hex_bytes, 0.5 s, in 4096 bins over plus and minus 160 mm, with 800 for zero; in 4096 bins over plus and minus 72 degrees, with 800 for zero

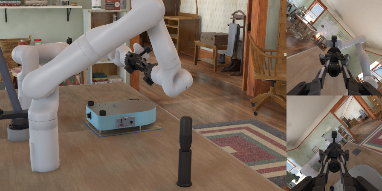R 17 294 1685, -33 0 94, 67 71 23, 26. L 0 293 1731, 33 0 -95, -67 -71 -23, 42. Camera 565, 0 24 97, 100 -1 0

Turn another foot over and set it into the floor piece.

800800800800800800BDC7FA803803800800800BB5
